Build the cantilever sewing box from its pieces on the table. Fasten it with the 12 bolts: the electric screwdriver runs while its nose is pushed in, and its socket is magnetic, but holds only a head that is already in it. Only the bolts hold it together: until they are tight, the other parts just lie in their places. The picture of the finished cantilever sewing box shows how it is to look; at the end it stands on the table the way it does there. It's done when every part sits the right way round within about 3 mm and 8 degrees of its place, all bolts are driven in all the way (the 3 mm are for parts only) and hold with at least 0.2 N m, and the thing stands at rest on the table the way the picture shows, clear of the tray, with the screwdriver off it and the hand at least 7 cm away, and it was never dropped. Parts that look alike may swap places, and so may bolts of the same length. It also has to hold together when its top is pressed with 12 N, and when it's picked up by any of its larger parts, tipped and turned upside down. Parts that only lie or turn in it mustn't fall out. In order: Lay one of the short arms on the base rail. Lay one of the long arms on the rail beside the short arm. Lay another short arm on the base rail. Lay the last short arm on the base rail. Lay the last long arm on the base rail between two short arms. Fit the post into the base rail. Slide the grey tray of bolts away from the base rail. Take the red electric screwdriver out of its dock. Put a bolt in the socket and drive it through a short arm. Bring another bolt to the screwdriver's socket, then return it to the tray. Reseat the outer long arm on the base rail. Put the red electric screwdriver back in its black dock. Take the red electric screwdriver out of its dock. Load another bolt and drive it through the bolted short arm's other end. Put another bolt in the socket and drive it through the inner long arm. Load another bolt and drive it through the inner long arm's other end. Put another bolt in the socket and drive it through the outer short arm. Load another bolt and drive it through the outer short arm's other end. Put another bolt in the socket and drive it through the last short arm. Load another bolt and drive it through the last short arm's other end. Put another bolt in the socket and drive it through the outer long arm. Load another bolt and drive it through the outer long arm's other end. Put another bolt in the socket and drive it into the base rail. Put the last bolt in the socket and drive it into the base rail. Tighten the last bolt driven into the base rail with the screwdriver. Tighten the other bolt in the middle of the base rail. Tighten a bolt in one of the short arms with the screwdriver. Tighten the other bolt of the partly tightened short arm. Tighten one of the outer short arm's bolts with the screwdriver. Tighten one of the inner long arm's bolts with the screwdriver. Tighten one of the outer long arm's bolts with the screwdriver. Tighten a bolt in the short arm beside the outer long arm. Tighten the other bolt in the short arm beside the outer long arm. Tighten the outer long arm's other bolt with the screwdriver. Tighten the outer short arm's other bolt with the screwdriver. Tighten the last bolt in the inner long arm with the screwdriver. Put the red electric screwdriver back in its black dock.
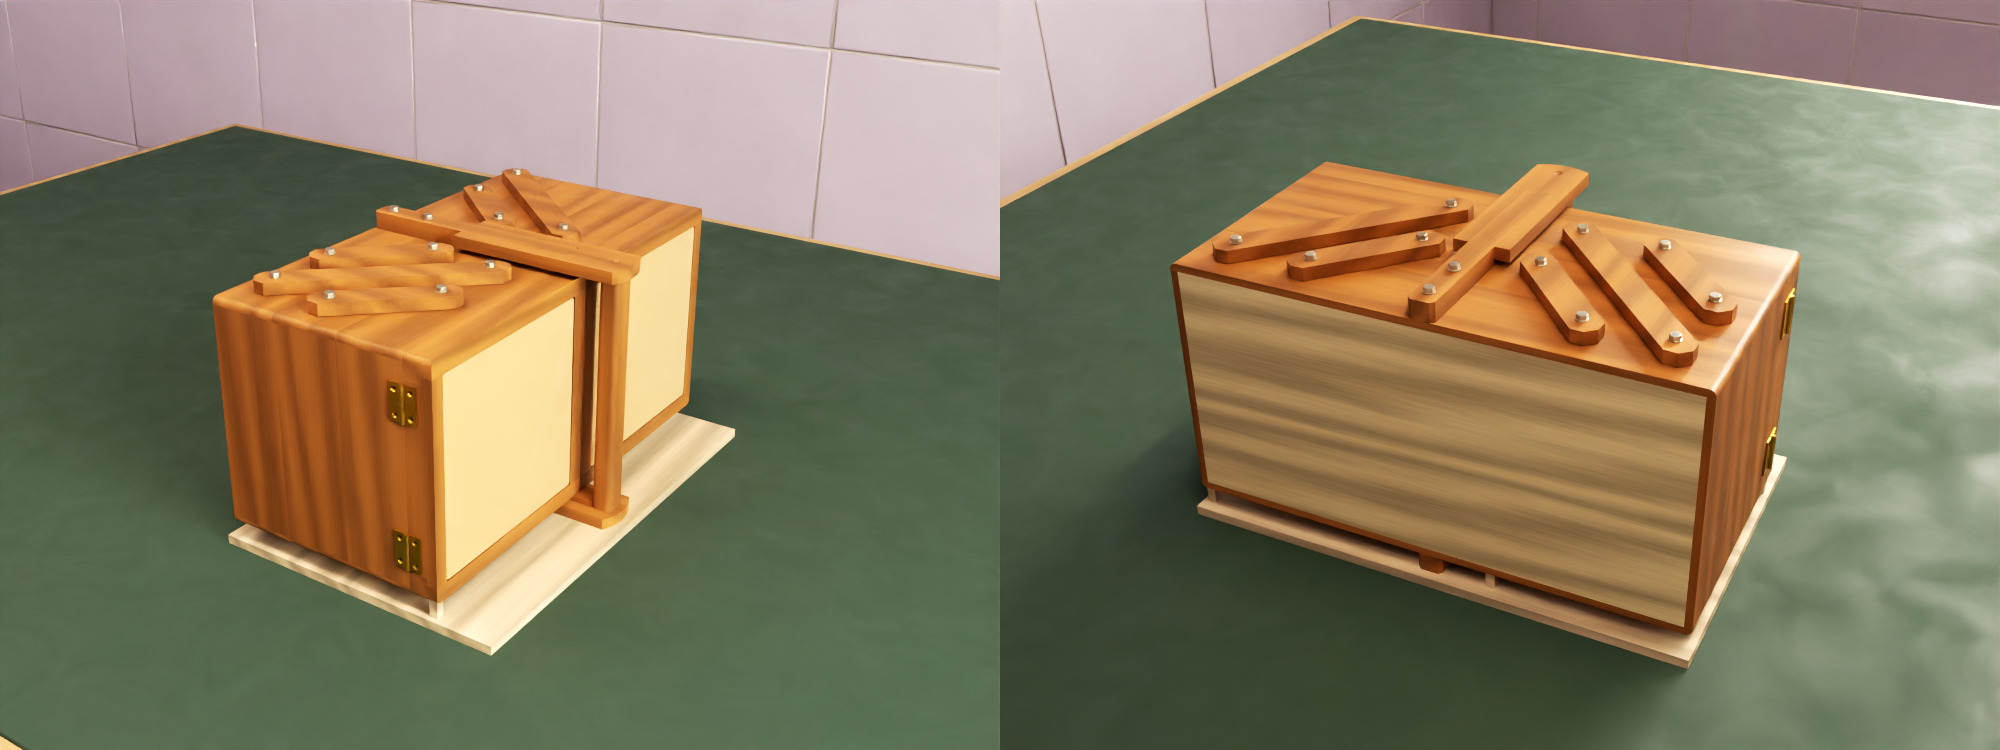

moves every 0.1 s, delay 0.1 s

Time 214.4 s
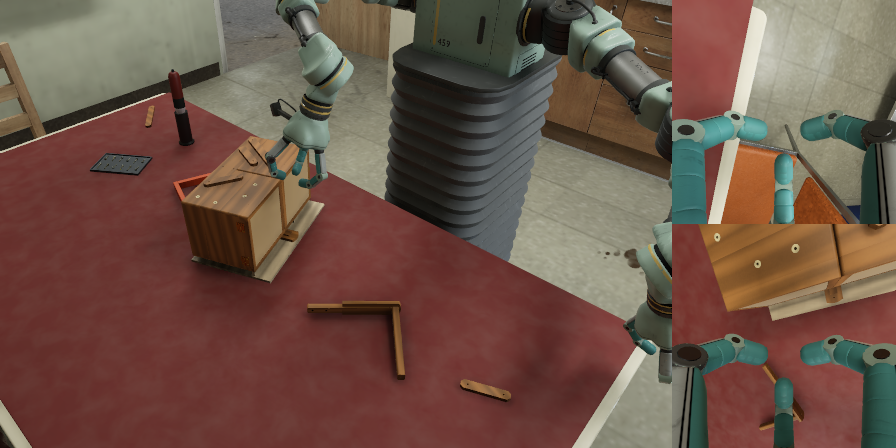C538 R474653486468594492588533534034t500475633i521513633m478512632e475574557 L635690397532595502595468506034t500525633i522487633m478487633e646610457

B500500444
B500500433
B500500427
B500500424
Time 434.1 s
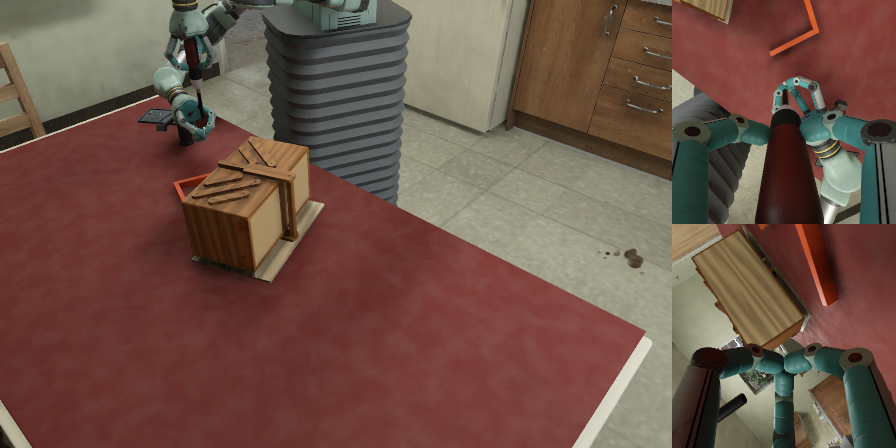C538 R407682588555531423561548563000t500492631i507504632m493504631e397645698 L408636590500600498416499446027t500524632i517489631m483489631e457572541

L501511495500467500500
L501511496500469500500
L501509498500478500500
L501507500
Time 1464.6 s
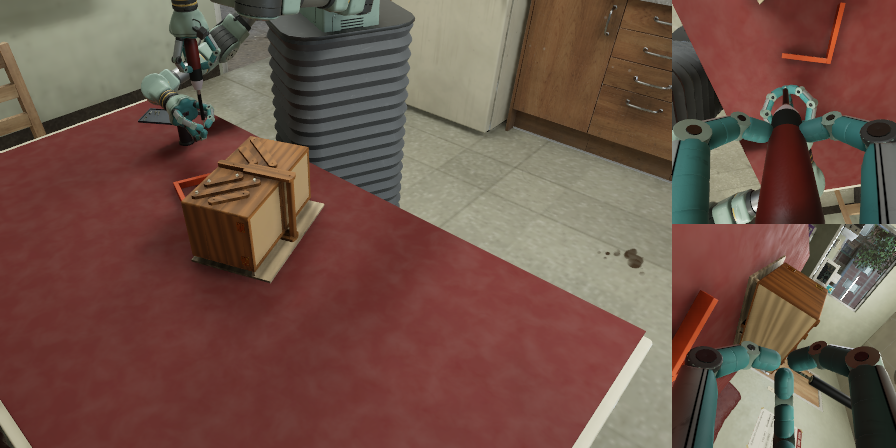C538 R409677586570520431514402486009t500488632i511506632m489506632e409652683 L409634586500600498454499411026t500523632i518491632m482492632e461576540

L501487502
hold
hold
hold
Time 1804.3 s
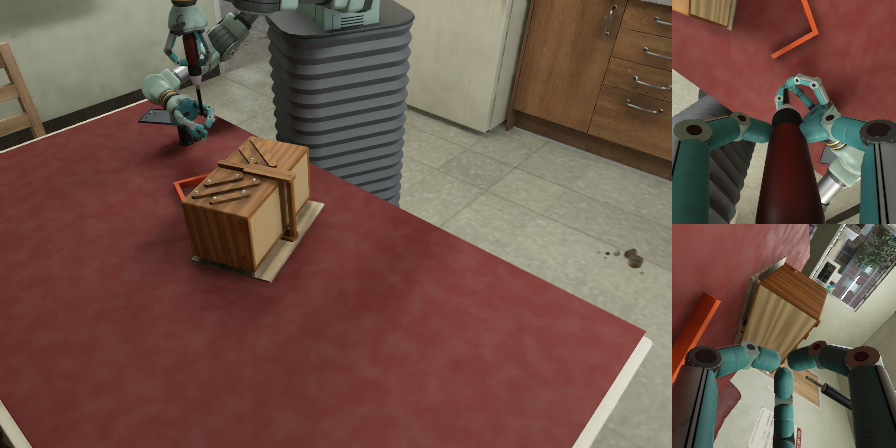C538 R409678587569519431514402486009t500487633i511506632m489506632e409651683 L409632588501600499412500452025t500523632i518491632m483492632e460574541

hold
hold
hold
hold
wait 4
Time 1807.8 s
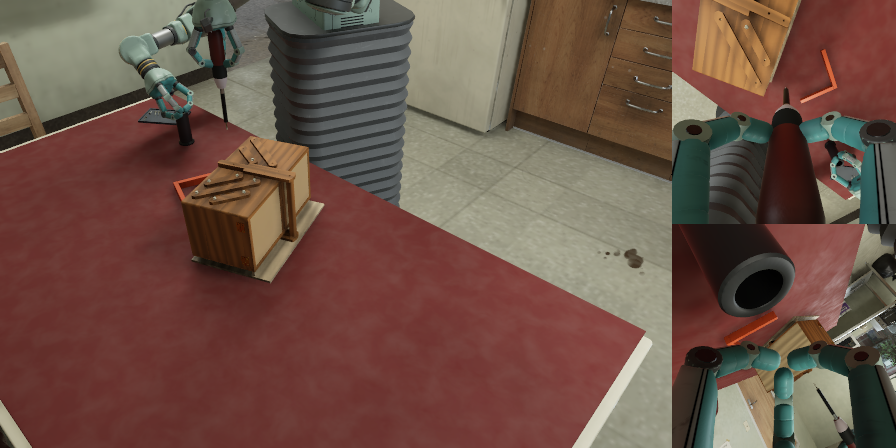C538 R388677611560561449568427493009t500487633i511506632m489506632e394637698 L434618550500600497414498450025t500523632i518491632m483492632e497569526

R469505538504487524500 L530513470
R467506539504486524500 L519515483500499499500
R465507540505486523500t500499500i501501500m499500500 L510512493
R464509542506485522500 L504507499
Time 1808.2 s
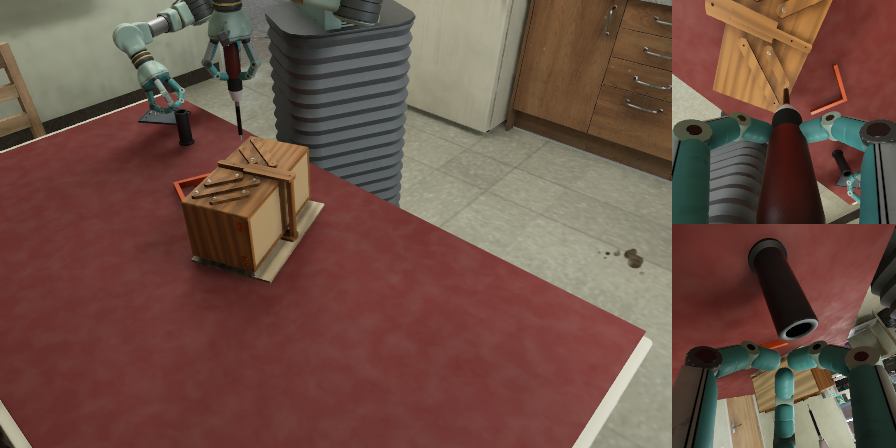C538 R378679623550577459584446501009t500487633i511506632m489507632e390630704 L443622540500600498414499449025t500523632i518491632m483492632e510574524

R464509542507485522500
R464510543507484522500
R464510542507484522500
R464510543508484522500
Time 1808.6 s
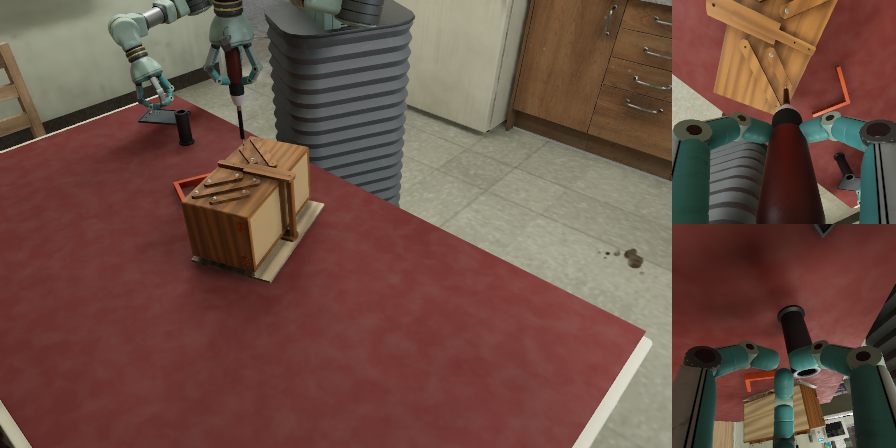C538 R365683637535590473594468513011t500486633i512507633m489506632e386622710 L443624540500600498414499449025t500523632i518491632m483492632e511575524

R463510543508484521500
R462510545509484520500
R462511545510483519500
R461512546511483519500
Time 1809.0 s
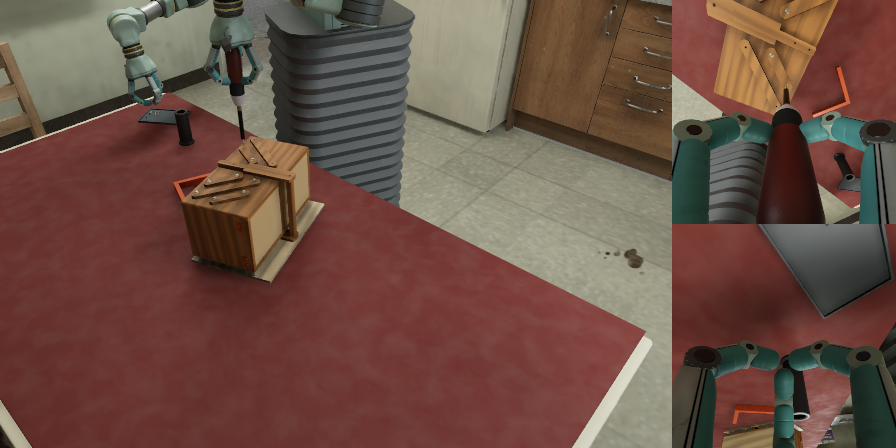C538 R355687648520597485595484525011t500486633i512507633m488506632e385619713 L443624540500600498414499449025t500523632i518491632m483492632e511575524

R465512543511484518500
R470509537509487516500
R478506528507490512500
hold
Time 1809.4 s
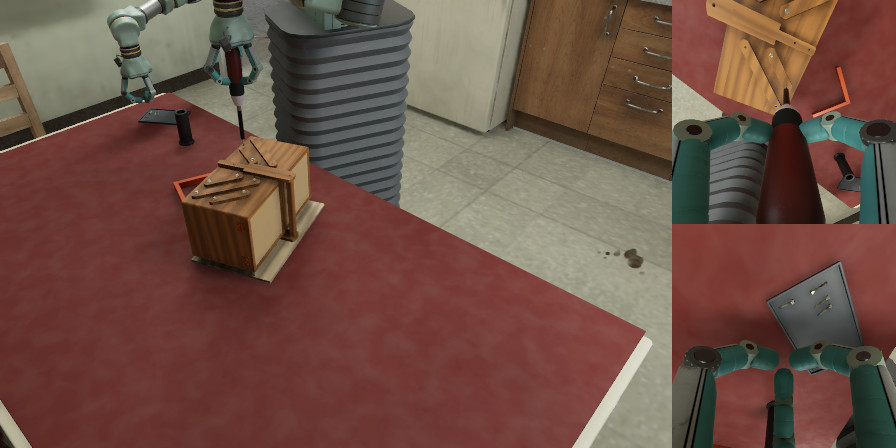C538 R344690661504600497592497539011t500486633i512507633m488506632e385616717 L443624540500600498414499449025t500523632i518491632m483492632e511575524

hold
hold
R500499502
hold
hold
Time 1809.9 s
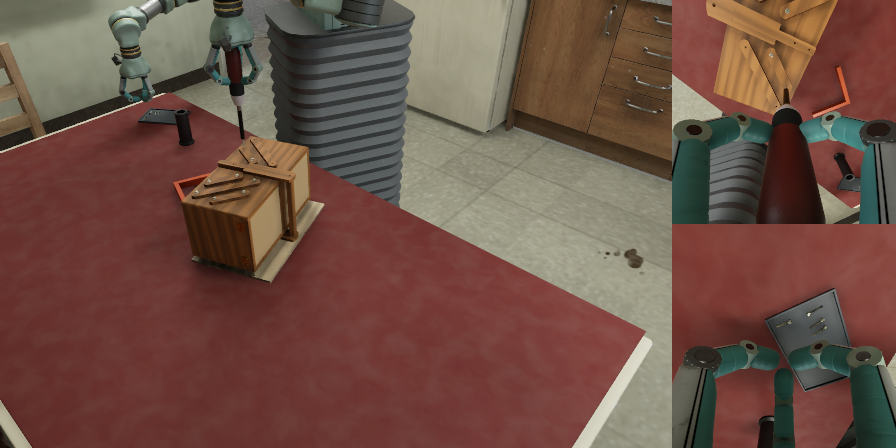C538 R342691664500600500590500543011t500486633i512507633m488506632e384615718 L443624539500600498414499449025t500523632i518491632m483492632e511575524

hold
hold
hold
hold
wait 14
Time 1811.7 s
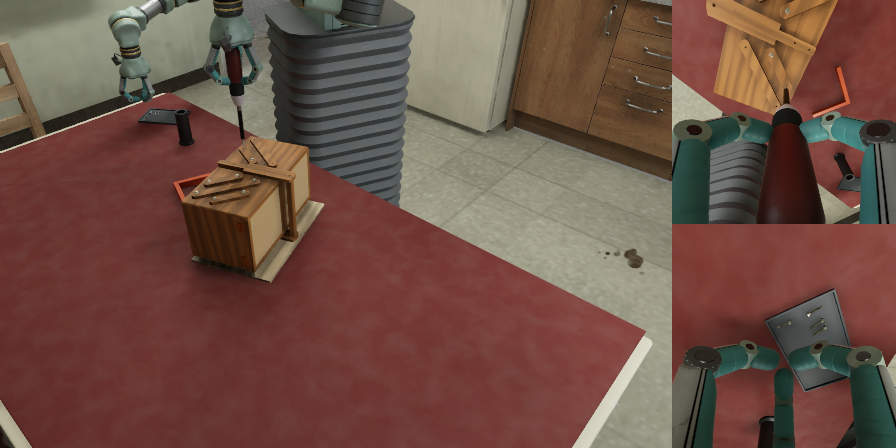C538 R342691664500600500591500542011t500486633i512507633m488506632e384616718 L443624540500600498414499449025t500523632i518491632m483492632e511575524

hold
L500498501
L500498500
L499499499
L500500499
L500501500
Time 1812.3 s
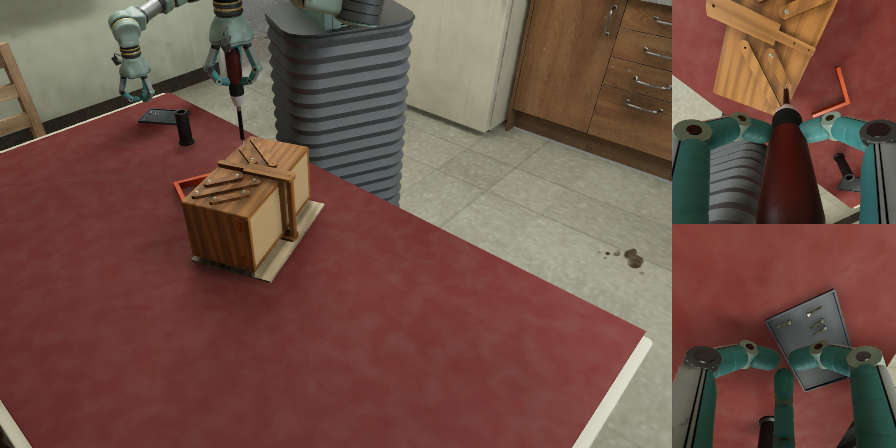C538 R342691664500600500591500542011t500486633i512507633m488506632e384616718 L443624539500600498414499449025t500523632i518491632m483492632e511575524

hold
L501501502
hold
L501500502
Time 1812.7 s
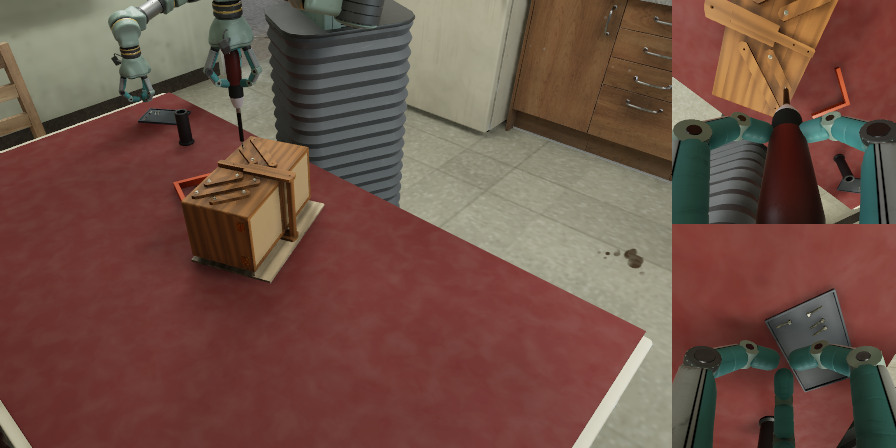C538 R342691664500600500591500542011t500486633i512507633m488506632e384616718 L443625539500600498414499449025t500523632i518491632m483492632e511576523

L500500502
L500500501
L501500502
L501500501
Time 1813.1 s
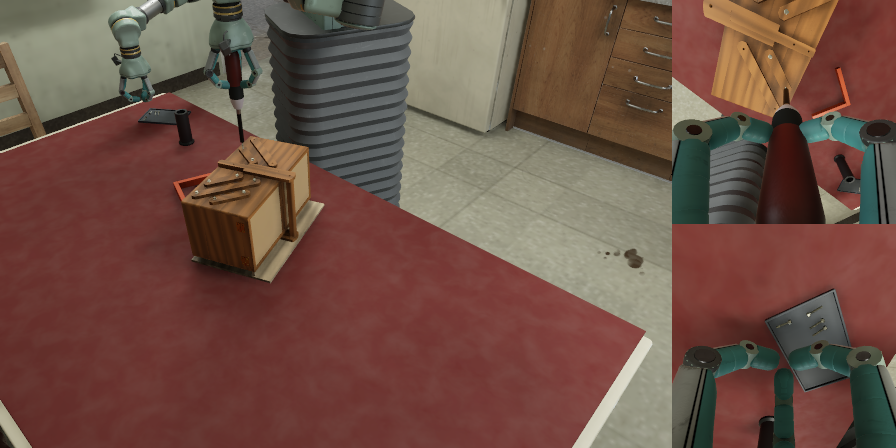C538 R342691664500600500591500542011t500486633i512507633m488506632e384616718 L443626539500600498414499449025t500523632i518491632m483492632e511576523

L501500501
L501500501
L501500502
L501500502
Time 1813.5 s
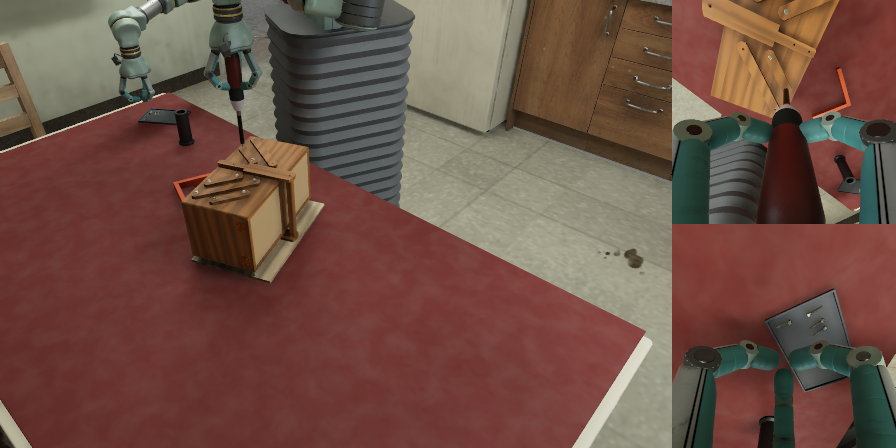C538 R342691664500600500591500542011t500486633i512507633m488506632e384616718 L443627539500600498414499449025t500523632i518491632m483492632e511576523

L501500503
L500500503
L500500503
L501500502
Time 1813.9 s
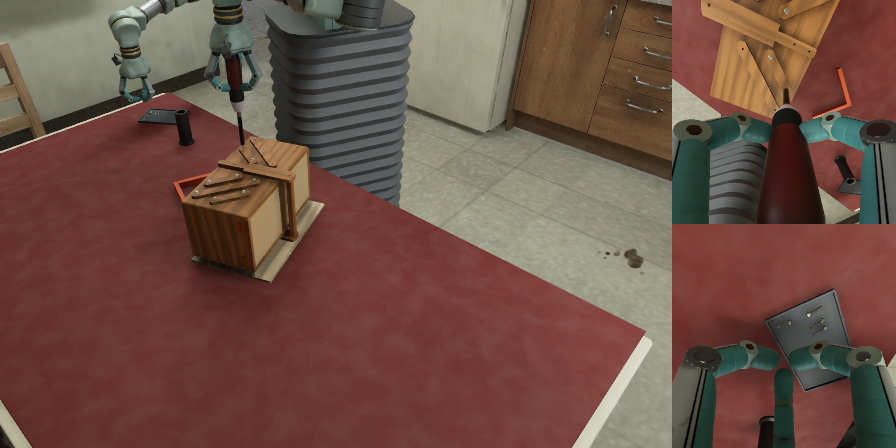C538 R342691664500600500591500542011t500486633i512507633m488506632e384616718 L443627539500600498414499449025t500523632i518491632m483492632e511577523

L501500502
L501500502
L501500502
hold
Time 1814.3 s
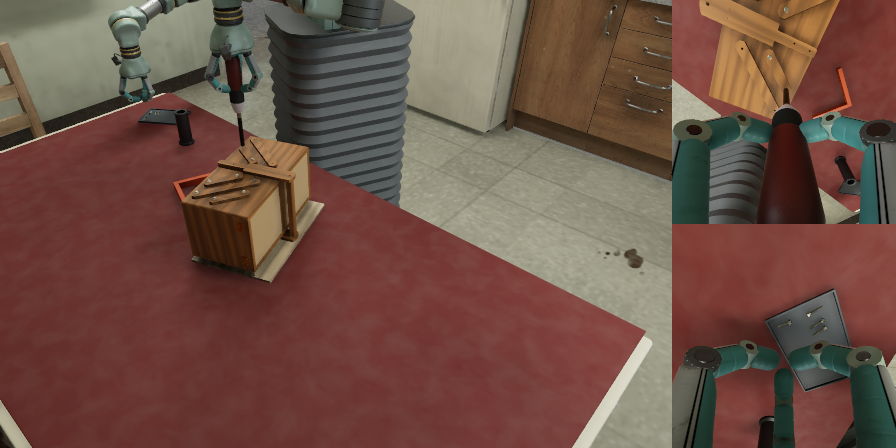C538 R342691664500600500591500542011t500486633i512507633m488506632e384616718 L443628539500600498414499449025t500523632i518491632m483492632e511577523

hold
hold
L501497501
hold
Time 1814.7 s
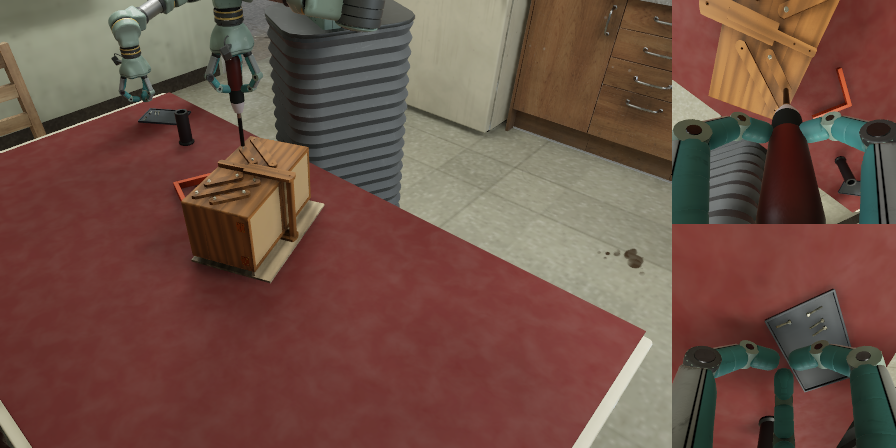C538 R342691664500600500591500542011t500486633i512507633m488506632e384616718 L443628539500600498414499449025t500523632i518491631m483492632e511577523

hold
hold
hold
hold
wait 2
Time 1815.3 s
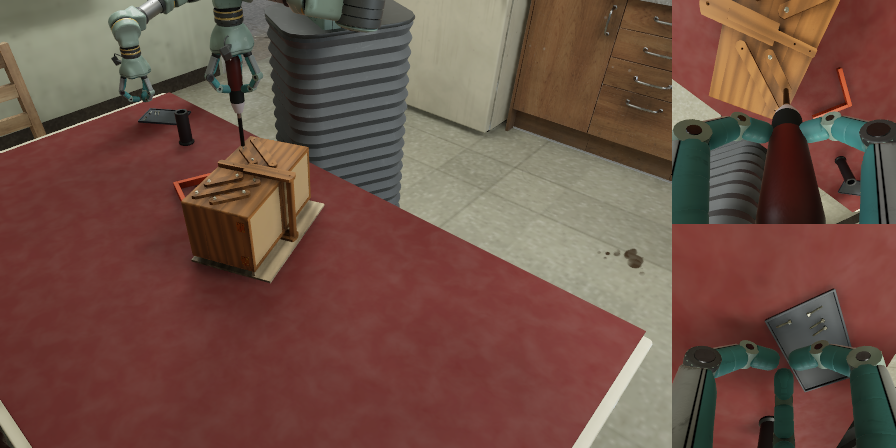C538 R342691664500600500591500542011t500486633i512507633m488506632e384616718 L443628539500600498414499449025t500523632i518491632m483492632e511577523

L500498502
hold
hold
L501500502
hold
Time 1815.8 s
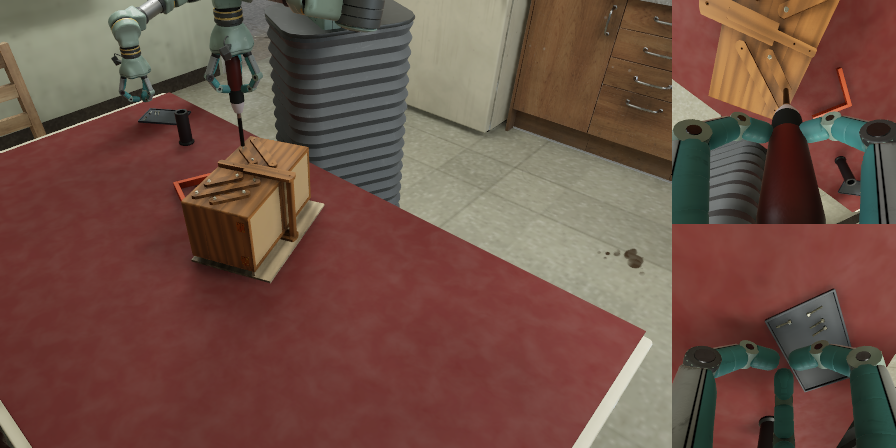C538 R342691664500600500591500542011t500486633i512507633m488506632e384616718 L442628539500600498414499449025t500523632i518491631m483492632e511577523

hold
hold
hold
hold
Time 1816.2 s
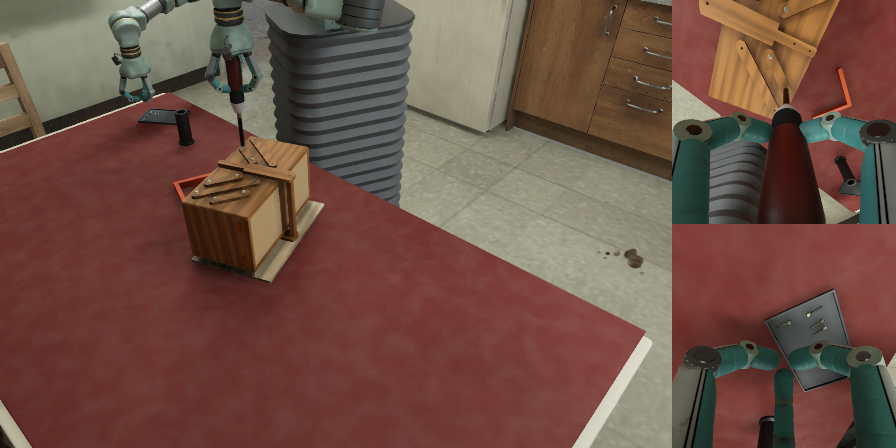C538 R342691664500600500591500542011t500486633i512507633m488506632e384616718 L443628539500600498414499449025t500523632i518491631m483492632e511577523

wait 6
L501499501
L501498501
hold
hold
hold
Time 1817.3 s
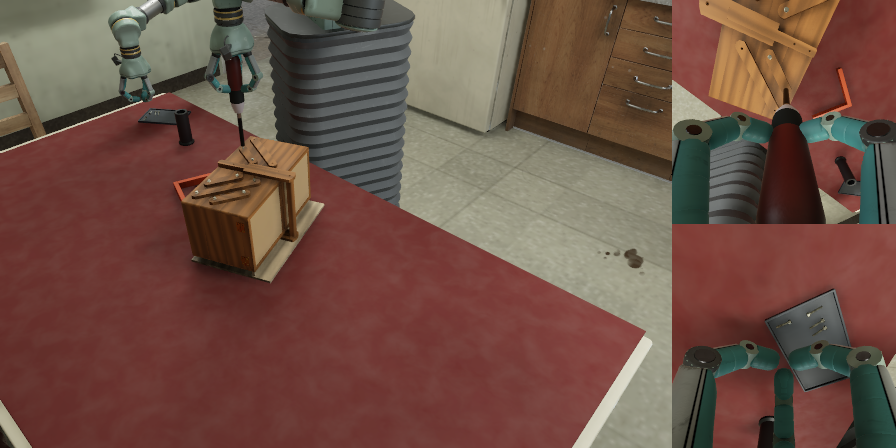C538 R342691664500600500591500542011t500486633i512507633m488506632e384616718 L443628539500600498414499449025t500523632i518491631m483492632e511577523

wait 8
L501498501
L502498500
L503498500
L504498501
L504498503
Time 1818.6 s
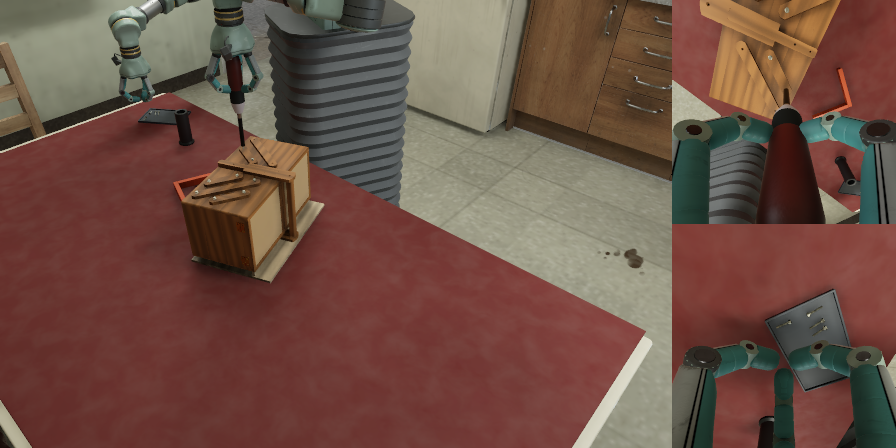C538 R342691664500600500591500542011t500486633i512507633m488506632e384616718 L443628539500600498414499449025t500523632i518491631m483492632e511577523

L503498504
L501498505
L499498504
L498498503
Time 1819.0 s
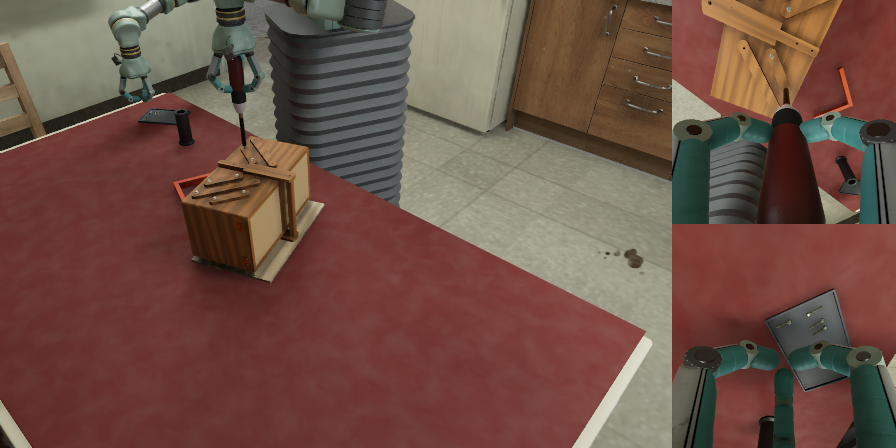C538 R342691664500600500591500542011t500486633i512507633m488506632e384616718 L443628539500600498414499449025t500523632i518491631m483492632e511577523

L498498501
L499498500
L500497499
L501497499
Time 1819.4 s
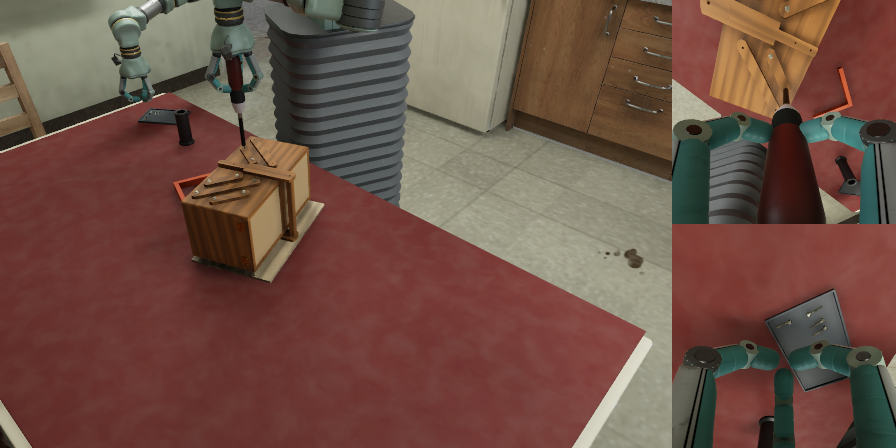C538 R342691664500600500591500542011t500486633i512507633m488506632e384616718 L443628539501600498414499449025t500523632i518491631m483492632e511577523

L502498500
L503497501500500501500
L503497503
hold
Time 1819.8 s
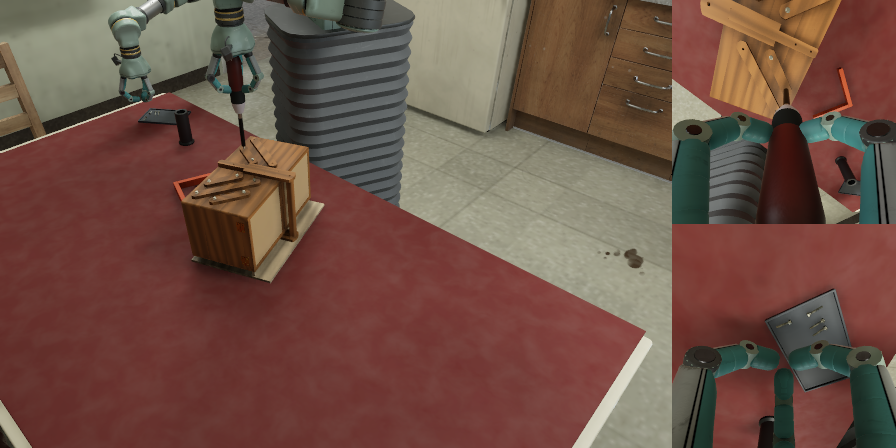C538 R342691664500600500591500542011t500486633i512507633m488506632e384616718 L443628539500600498414499449025t500523632i518491631m483492632e511577523

L501497504
L500497503
L499497502
hold
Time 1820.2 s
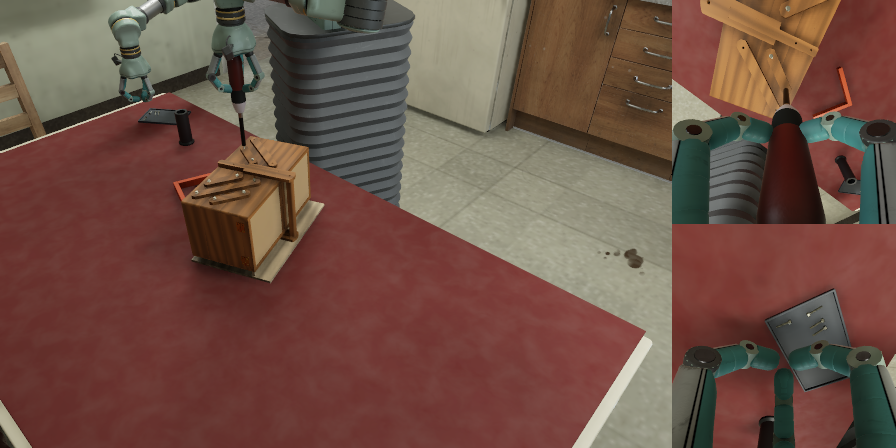C538 R342691664500600500591500542011t500486633i512507633m488506632e384616718 L443628539500600498414499449025t500523632i518491631m483492632e512578523

L500498501m515508489
hold
hold
hold
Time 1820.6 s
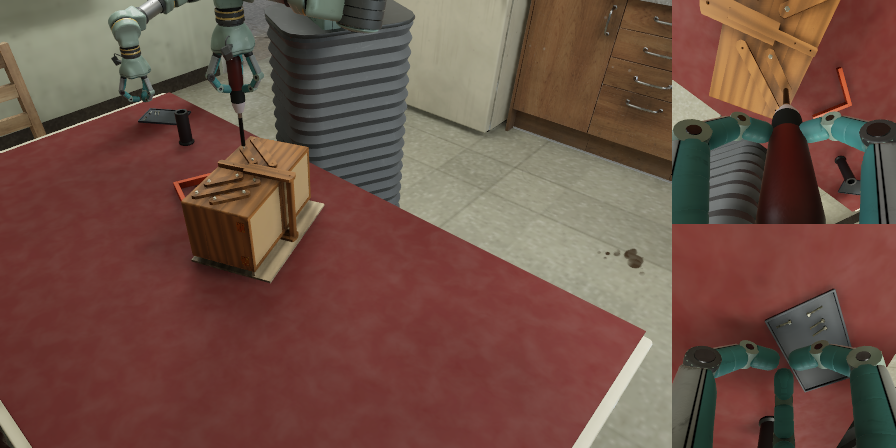C538 R342691664500600500591500542011t500486633i512507633m488506632e384616718 L443628539500600498414499449025t500523632i518491631m483492632e511578523

hold
hold
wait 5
L501498501
L501498500
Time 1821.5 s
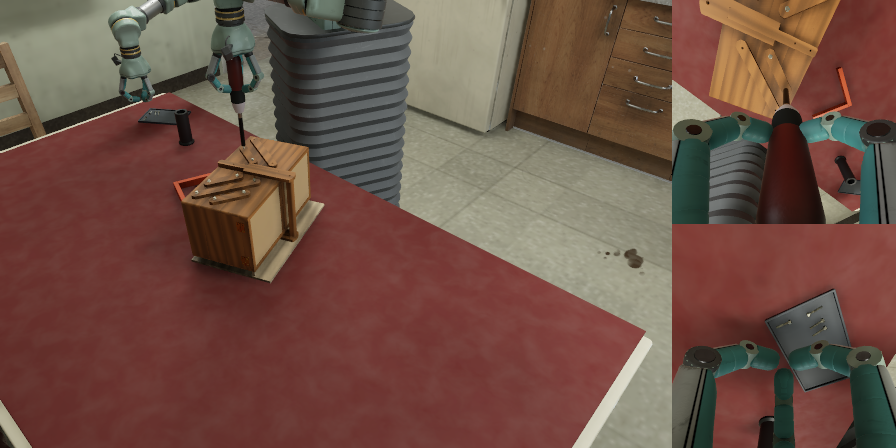C538 R342691664500600500591500542011t500486633i512507633m488506632e384616718 L443628539500600498414499449025t500523632i518491631m483492632e511578523

hold
L502498500
L503498501
L503498503t500484489
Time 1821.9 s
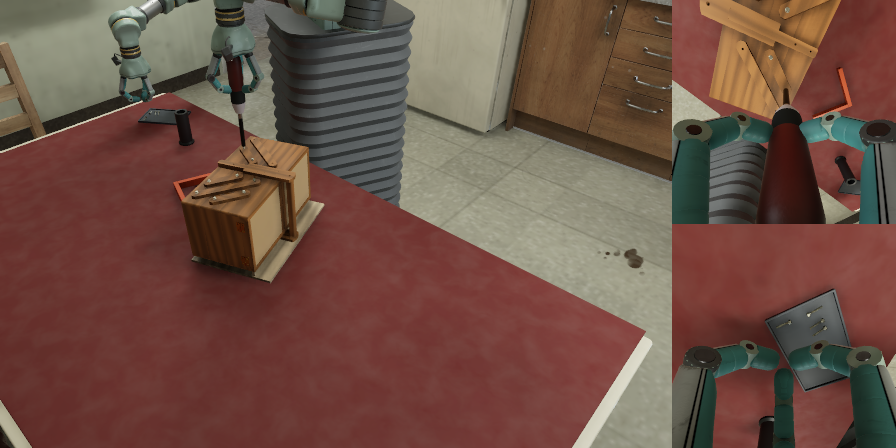C538 R342691664500600500591500542011t500486633i512507633m488506632e384616718 L443628539500600498414499449025t500523632i518491631m483492632e512578523

L502498505
L501498505
L499498505
L498498503
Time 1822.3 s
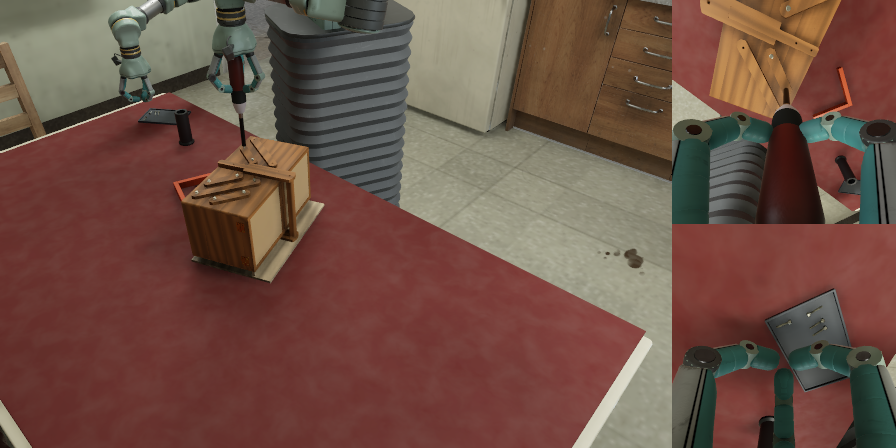C538 R342691664500600500591500542011t500486633i512507633m488506632e384616718 L444628539500600498414499449025t500523632i518491631m483492632e512578523

hold
L499498500
L500498499
L501498499
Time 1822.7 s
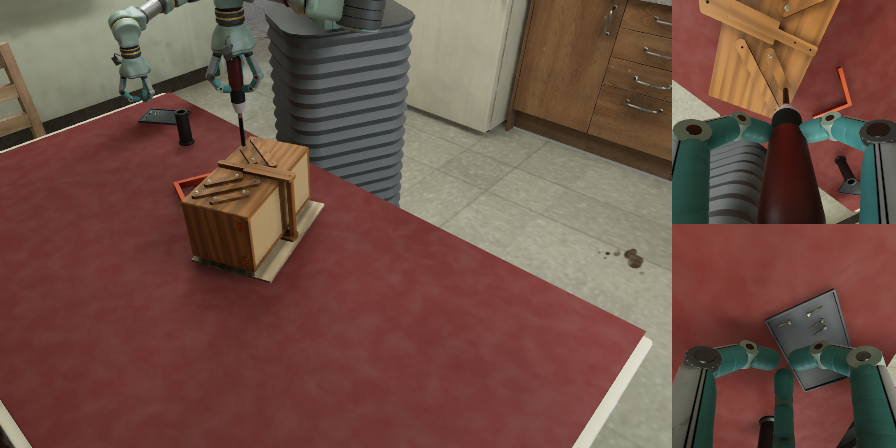C538 R342691664500600500591500542011t500486633i512507633m488506632e384616718 L443628540500600498414499449025t500523632i518491631m483491632e511578523

L503498500
L503497501
L503497502
L502497503
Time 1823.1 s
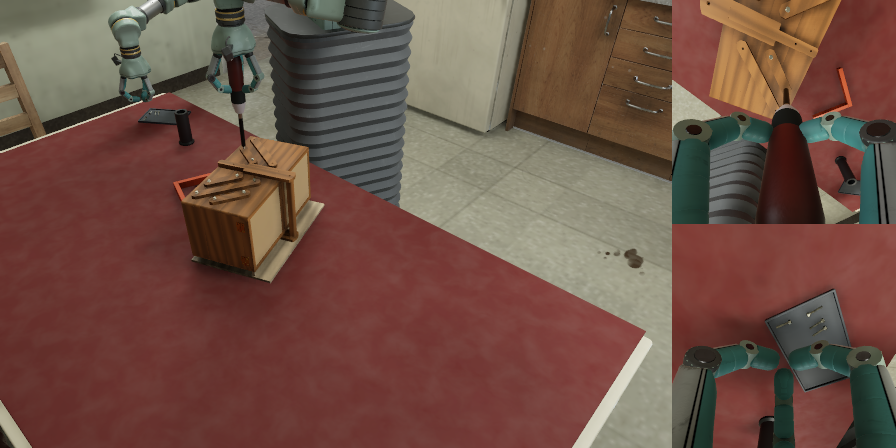C538 R342691664500600500591500542011t500486633i512507633m488506632e384616718 L443628539500600498414499449025t500523632i518491631m483491632e512578523

L501497503
L500497503
hold
L500498502
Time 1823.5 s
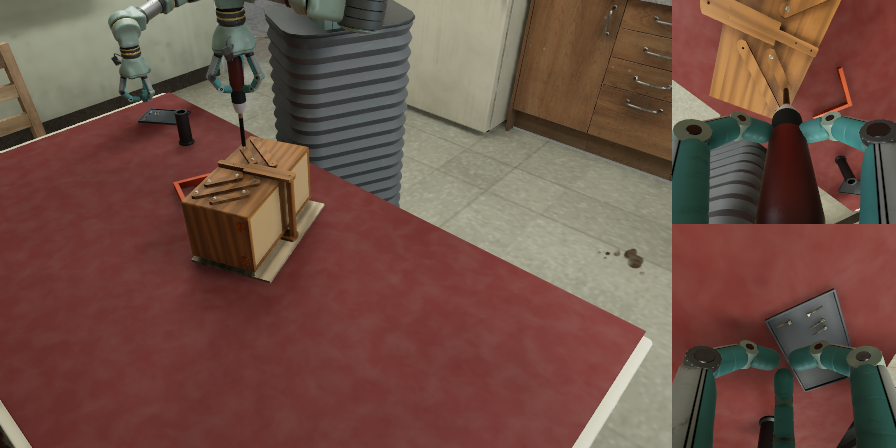C538 R342691664500600500591500542011t500486633i512507633m488506632e384616718 L443628539500600498414499449025t500523632i518491631m483491632e512578523

hold
L501499501m514509489
hold
hold
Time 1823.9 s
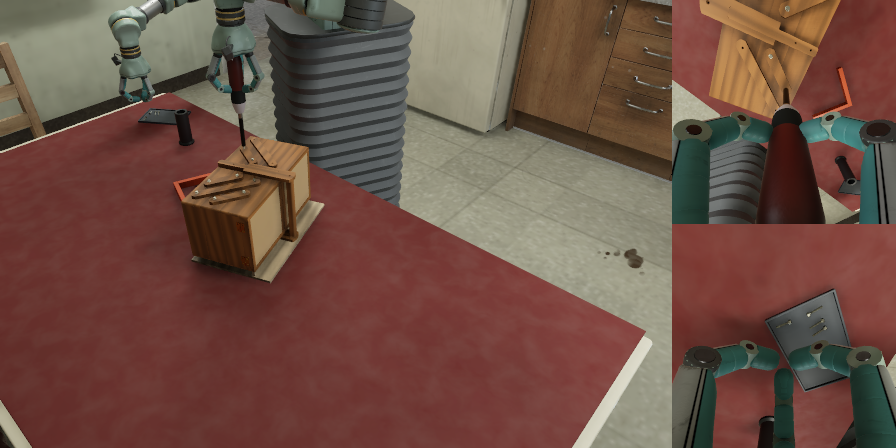C538 R342691664500600500591500542011t500486633i512507633m488506632e384616718 L443628539500600498414499449025t500523632i518491631m483492632e512578523

hold
hold
hold
Li480513483
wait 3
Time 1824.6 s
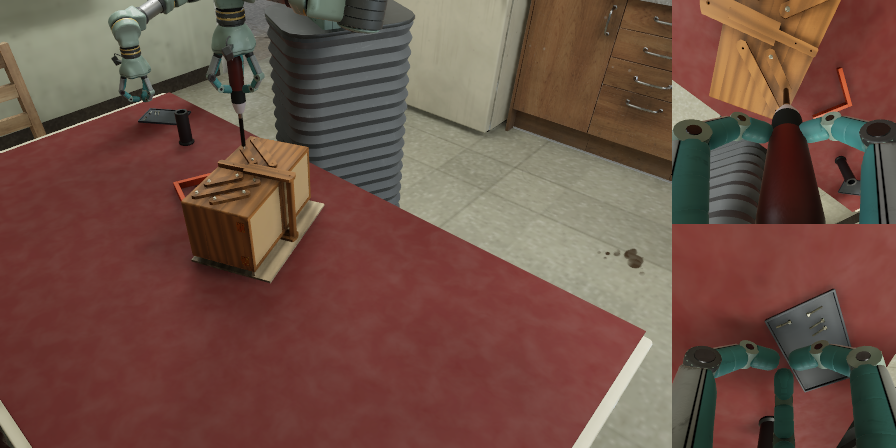C538 R342691664500600500591500542011t500486633i512507633m488506632e384616718 L443628539500600498414499449025t500523632i518491631m483492632e512578523

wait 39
Lm515508489
hold
hold
hold
hold
hold
hold
hold
hold
hold
hold
hold
hold
hold
hold
hold
hold
hold
hold
hold
hold
hold
hold
R500505503500501500500
R499515506500503500500
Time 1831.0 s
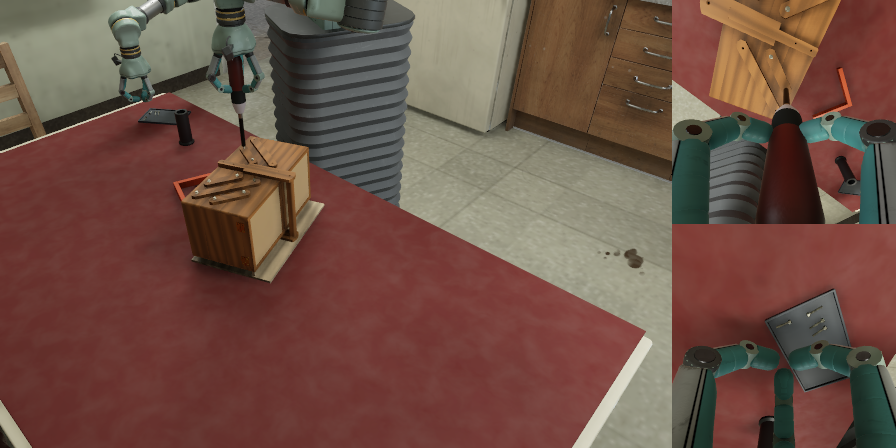C538 R342691664500600500591500542011t500486633i512507633m488506632e384616718 L443629539500600498414499449025t500523632i518491631m483492632e512578523

R497527510500505500500 L501500502
R495538512500507501500 L501501502m515509489
R495540512499506501500 L501503501
R497538508t500501500i499500500m501500500 L501504501
